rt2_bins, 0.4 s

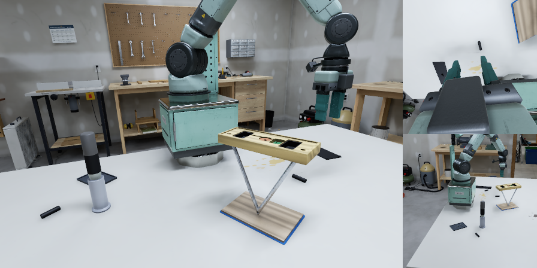R 333 287 215, -1 0 -100, 12 -99 0, 50. Camera 816 -258 370, -91 30 -30, 33 94 -4

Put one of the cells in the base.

0 123 101 64 128 128 142 145
